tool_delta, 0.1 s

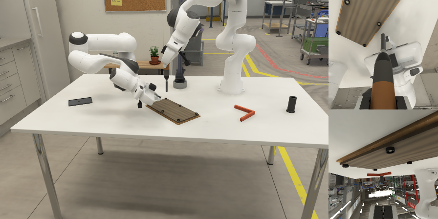R -47 568 1375, 83 55 8, -4 -8 100, 2. L 2 375 1369, -46 88 15, -31 0 -95, 30. Camera 1439, -1 42 91, 100 3 0

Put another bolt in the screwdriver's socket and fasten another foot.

R487490509498491490498 L500500499500500500470
